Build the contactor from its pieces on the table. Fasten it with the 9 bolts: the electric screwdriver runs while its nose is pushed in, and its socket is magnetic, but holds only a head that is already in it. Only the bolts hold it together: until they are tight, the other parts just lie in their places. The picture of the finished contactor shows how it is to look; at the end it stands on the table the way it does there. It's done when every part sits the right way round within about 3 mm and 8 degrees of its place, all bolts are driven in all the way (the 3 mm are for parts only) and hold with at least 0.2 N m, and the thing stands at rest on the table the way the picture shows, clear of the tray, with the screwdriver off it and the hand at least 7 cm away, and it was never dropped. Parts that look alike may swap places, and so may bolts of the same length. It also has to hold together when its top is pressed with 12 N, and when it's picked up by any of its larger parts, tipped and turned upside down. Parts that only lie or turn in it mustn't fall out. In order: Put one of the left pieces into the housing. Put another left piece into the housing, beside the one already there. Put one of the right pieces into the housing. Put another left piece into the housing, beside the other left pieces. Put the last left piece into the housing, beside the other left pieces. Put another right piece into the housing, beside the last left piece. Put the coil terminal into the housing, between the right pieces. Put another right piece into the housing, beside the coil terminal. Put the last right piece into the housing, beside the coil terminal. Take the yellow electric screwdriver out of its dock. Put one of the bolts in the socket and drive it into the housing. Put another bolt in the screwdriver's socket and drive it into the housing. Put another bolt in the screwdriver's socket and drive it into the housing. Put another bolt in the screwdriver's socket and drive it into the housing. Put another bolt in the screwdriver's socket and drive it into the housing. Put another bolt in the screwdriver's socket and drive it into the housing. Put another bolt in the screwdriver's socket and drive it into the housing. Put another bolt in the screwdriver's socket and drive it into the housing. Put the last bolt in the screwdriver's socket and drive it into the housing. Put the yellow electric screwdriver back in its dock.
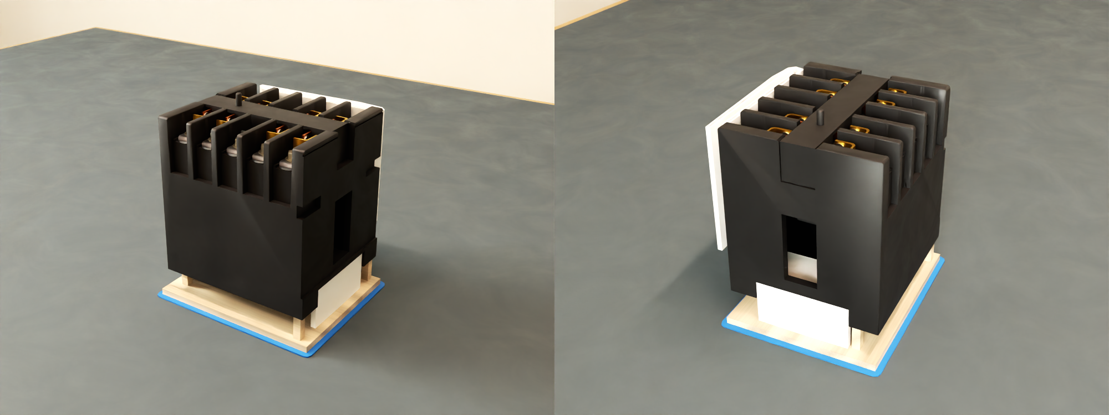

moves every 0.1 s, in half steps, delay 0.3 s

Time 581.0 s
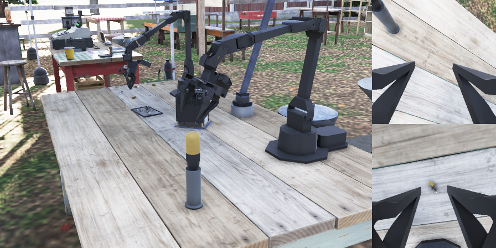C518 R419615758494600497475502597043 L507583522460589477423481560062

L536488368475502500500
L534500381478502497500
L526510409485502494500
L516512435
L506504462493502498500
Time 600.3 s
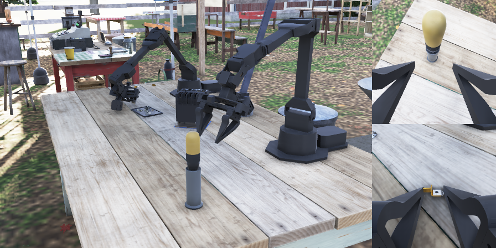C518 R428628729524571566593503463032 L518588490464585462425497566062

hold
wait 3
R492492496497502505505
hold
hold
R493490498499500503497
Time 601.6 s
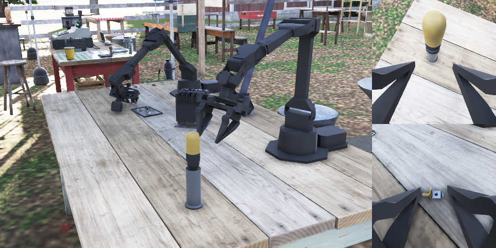C518 R428629729524571567593504463044 L518588489464585462425497566062

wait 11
R494486494497500503500
R492474488495500504500
R490460482491498503503
R486442477485494499500
R482430479472486493491
R482422483456472483500
R480424490440460474485
R480436498430448467500
R484450501423440467493
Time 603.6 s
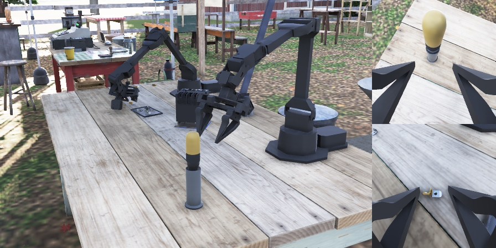C518 R427625728525573564594496467040 L518588489464585462425497566062

R486462503422432469500
R485470501422428476493
R485476499422424482500
R483480499422424488496
R481486500425424496500
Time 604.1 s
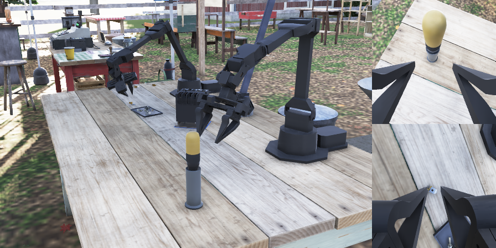C518 R425617727527590536593466516018 L518588489464585462425497566062

R480492503427426503500
R480500504433430508500
R483506506444438510500
R487512506458454508500
R492512503473470507500
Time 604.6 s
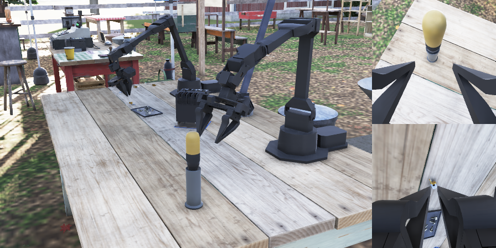C518 R422618728526596503562481576011 L518588489464585462425497566062

R494504500483486506500
R496498499491494503500
hold
hold
hold
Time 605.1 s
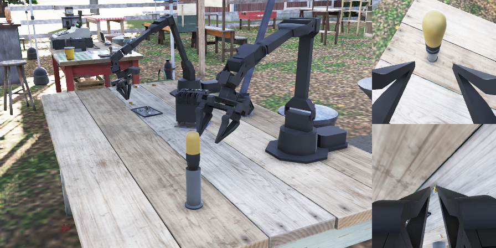C518 R421623729525596488539501592011 L518588489464585462425497566062

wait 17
R495490497499504504500
R497488497497508505500
R497492497498514507500
R501496497498516507500
R501502497497514505500
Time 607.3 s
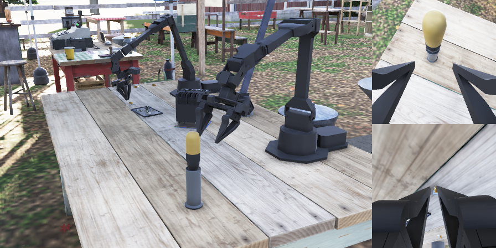C518 R421623729525596487540502592011 L518588489464585462425497566062

R503510497499510503500
R503508495
R501506497498502501500
R501504497
hold
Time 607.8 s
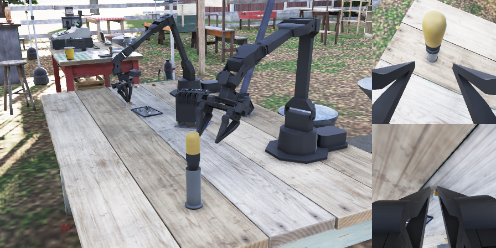C518 R422626729523596486547502588011 L518588489464585462425497566062

hold
hold
hold
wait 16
R499496496499500503489
R499494496
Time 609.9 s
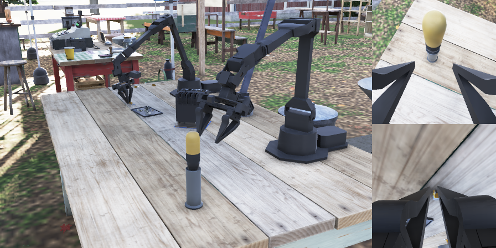C518 R422627729524596485547502588011 L518588489464585462425497566062

hold
hold
hold
hold
hold
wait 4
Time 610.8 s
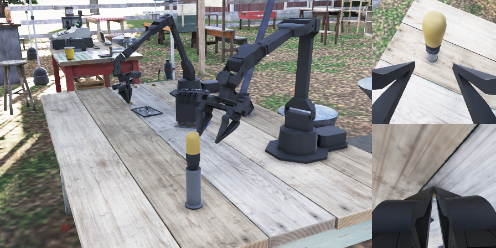C518 R422627729523596485547502588002 L518588489464585462425497566062

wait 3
R496486495
R489472493497500505500
R486454484496496508500
R483434468494486513500
R488420441491472518500
R502418406492456520500
R517422380492444522500
R532422363491434522500
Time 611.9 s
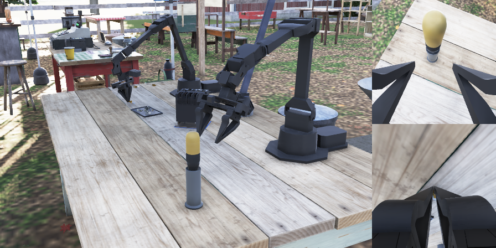C518 R421623727523596486543503590002 L518588489464585462425497566062

R543424359491432522500
R553428364492432520500
R562432370492434520500
R570434375491434518500
R577434377491436518500
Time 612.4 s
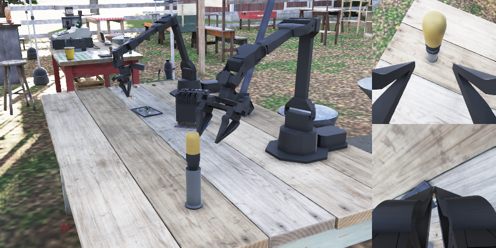C518 R428612704517598490503509600002 L518588489464585462425497566062

R584434381491438518500
R592432385491438518500
R598432391489440516500
R605434399489440516500
R610434408488442515500
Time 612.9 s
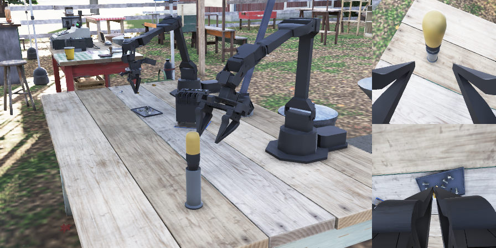C518 R444602681511599493460511591002 L518588489464585462425497566062

R617434414488444515500
R623432421488444515500
R628432427488446515500
R633432438488446515500
R632438447489448512500
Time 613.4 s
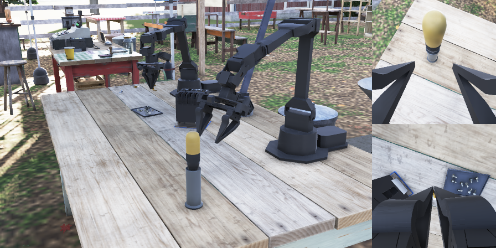C518 R466592665505599491427510568002 L518588489464585462425497566062

R626450455491450511500
R610466463494458508500
R585480471496468508500
R556488479497478505500
R529486486
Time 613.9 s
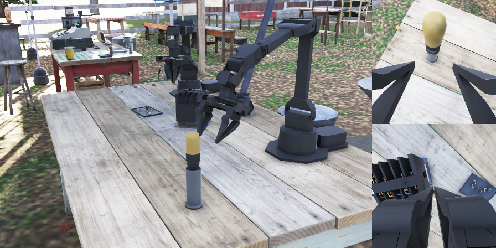C518 R491585655501599489408505539002 L518588489464585462425497566062

hold
hold
hold
hold
hold
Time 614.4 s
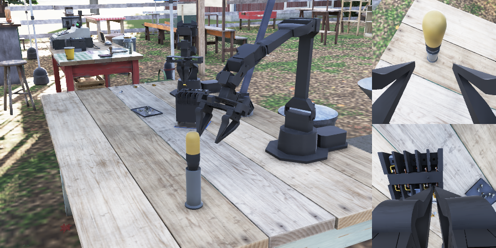C518 R498586653500600491405503531002 L518588489464585462425497566062

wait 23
R501478497492500501500
R501476502489502499500
R501480504487502498500
R502480506485504499500
R501480504
R500488500
R500492500
R499492498
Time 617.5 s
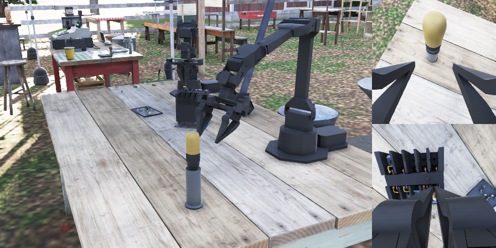C518 R498589653501599488405504532002 L518588489464585462425497566062

R499488498
R499482498
hold
hold
hold
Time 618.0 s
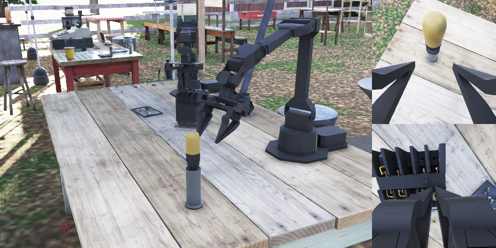C518 R498593653501599487405505532002 L518588489464585462425497566062

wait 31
R500476500494500500515
R500476500494500500507
hold
hold
hold
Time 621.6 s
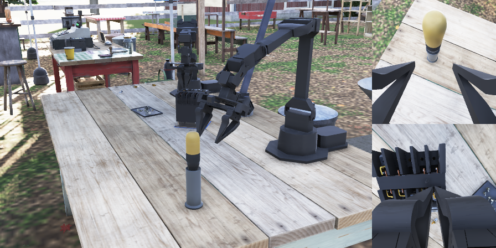C518 R498593653501599487405505532010 L518588489464585462425497566062

hold
R499474498
R501470496
R500460494491500499500
R500448494
R499438492489500499500
R497434492
R498438494
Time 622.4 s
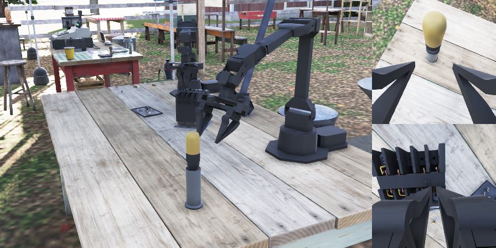C518 R498592653501599487405505532007 L518588489464585462425497566062

hold
hold
hold
hold
hold
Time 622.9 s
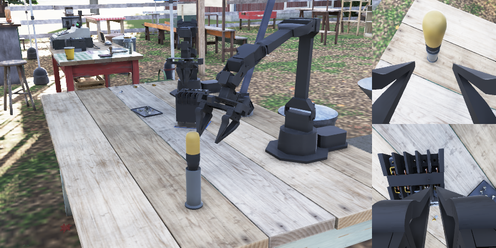C518 R498588653501599486405505532007 L518588489464585462425497566062

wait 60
R503464501492498501500
R510462509492494501509
R524460528492488501500
R539458548488480502517
R558466571485472501500
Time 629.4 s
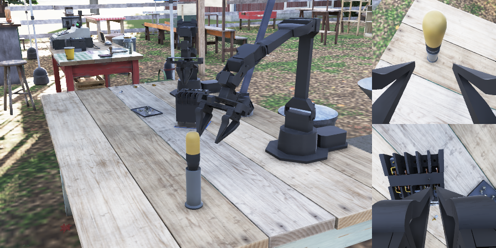C518 R498587653501599486405505531010 L518588489464585462425497566062

R566482590484466501511
R563508599487464500500
R555532602492466501505
R543550597496470501500
R535562592501474502500
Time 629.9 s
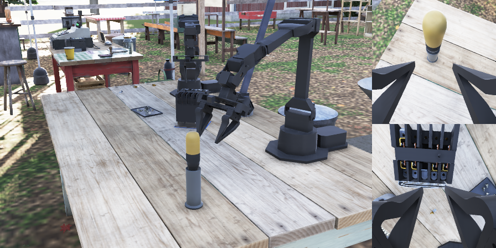C518 R507588666503598483401505514036 L518588489464585462425497566062

R528566590503476501500
R524568591505476503500
R519564588505478503500
R517558583505480503505
R514544567503484501500
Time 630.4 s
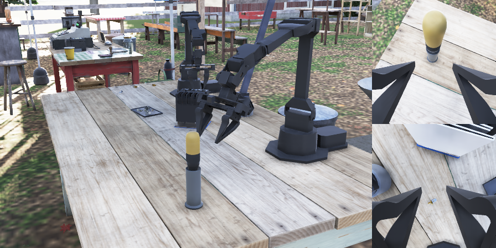C518 R514603685504599488400503497040 L518588489464585462425497566062

R510528549500488500497
R506510530
hold
R505488503496496499500
hold
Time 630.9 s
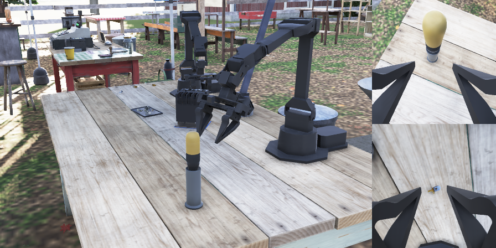C518 R515615698503600494401502487042 L518588489464585462425497566062

R505486496
hold
hold
hold
hold
hold
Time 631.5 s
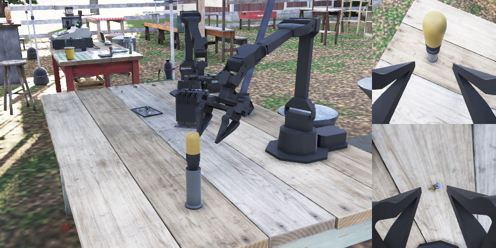C518 R516615699503600494401502486042 L518588489464585462425497566062

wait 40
R503486495496498499503
R503488497494488502500
R504490499494474508489
R506494504493448517500
R510498511494422527482
R513500515496400533500
R513500515498388537492
R513498513499382540500
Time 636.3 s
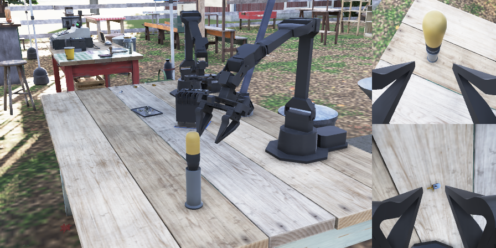C518 R516616700499600494405497470028 L518588489464585462425497566062

R511496509501380542496
R513498508504380543500
R515502508508382544500
R515512508513386544500
R515522508517392545500
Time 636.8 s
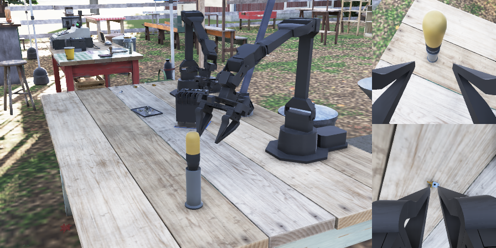C518 R518618703480597488456480412012 L518588489464585462425497566062

R511528507518410540500
R508524506515432531503
R505516503511458520500
R503506501506478511496
hold
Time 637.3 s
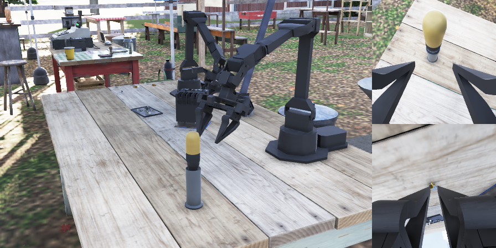C518 R520622705465591478531489406012 L518588489464585462425497566062

R502498499
hold
hold
hold
hold
hold
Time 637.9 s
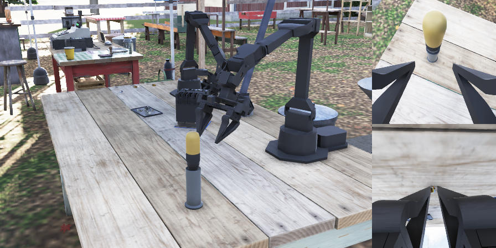C518 R520624705462590477543495410011 L518588489464585462425497566062

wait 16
R501496497
R499500496498500501500
R496504495497500499500
R494508496
R492512494
R488514496
R488516496498502501500
R490512495
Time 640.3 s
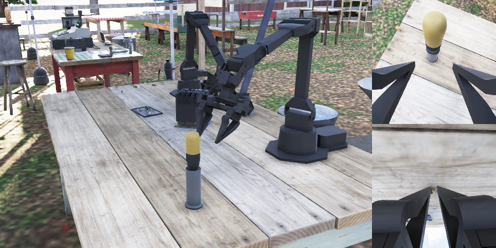C518 R520625705463590476544494410011 L518588489464585462425497566062

R492508496
hold
hold
R497498497
hold
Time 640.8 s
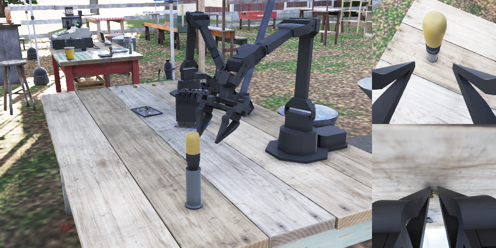C518 R519628705462589476543494410011 L518588489464585462425497566062

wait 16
R500492494
R504482492497500497500
R506478492
R505482490496500499500
R502486489
R500490487494502502500
R501494489
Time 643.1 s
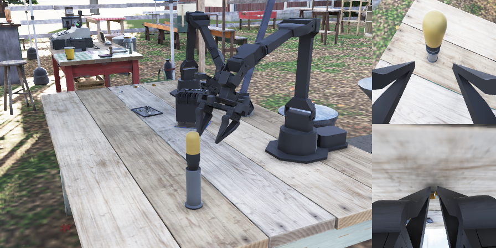C518 R519628706462590477543496410011 L518588489464585462425497566062

hold
hold
hold
hold
hold
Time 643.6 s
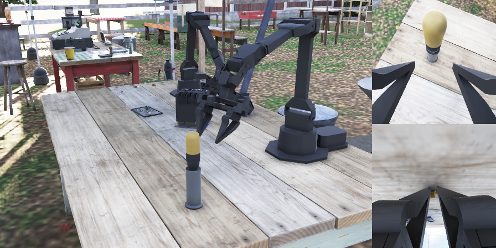C518 R518628705460589477542495410011 L518588489464585462425497566062

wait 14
R506494492497500499489
R506492492
hold
hold
hold
hold
hold
hold
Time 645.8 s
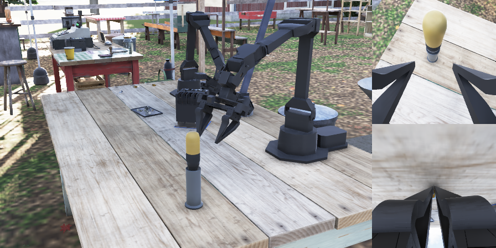C518 R518628705460589477542496409002 L518588489464585462425497566062

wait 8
R505488490
R505480490495500497500
R506466485
R509444470494498496500
R511424450496496493500
R510410425497494492500
R506402405499492492500
R503392391499488490500
